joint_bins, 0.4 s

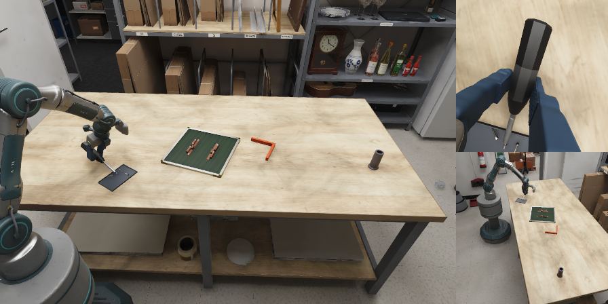R joints 19 28 107 31 50 81, 553 -74 54, 12 38 -92, 86 -50 -10, 32. Torso joints 11. Base. Camera -473 -708 926, 77 2 -63, 3 -100 1

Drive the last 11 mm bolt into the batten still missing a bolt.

130 129 129 128 128 126 2 128 128 128 128
